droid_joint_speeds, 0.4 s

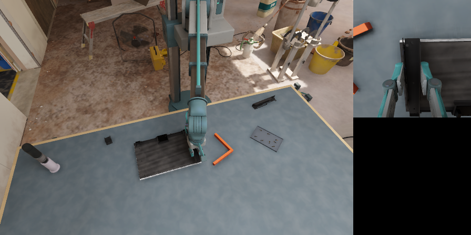R joints 19 81 159 159 1 -81 160, 778 -242 70, 0 2 -100, 3 -100 -2, 23. Torso joints 690. Base. Camera 1178 -421 909, -59 14 -79, 26 96 -3

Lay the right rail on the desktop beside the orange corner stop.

[0.00, 0.00, -0.001, -0.001, 0.00, 0.00, 0.00, 0.85, 0.000, 0.000, 0.000, 0.000]
